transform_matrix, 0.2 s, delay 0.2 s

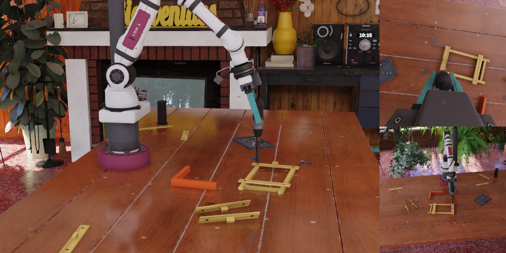R 434 12 160, 32 0 -95, 3 -100 1, 33. Camera 556 -1611 514, -20 95 -23, 98 20 -1
matrix: 0.948 0.029 0.317 0.434 0.030 -1.000 0.001 0.012 0.317 0.008 -0.949 0.160; gripper: 0.033

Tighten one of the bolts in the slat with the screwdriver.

matrix: 0.948 0.029 0.317 0.434 0.031 -1.000 0.001 0.012 0.317 0.009 -0.948 0.156; gripper: 0.001
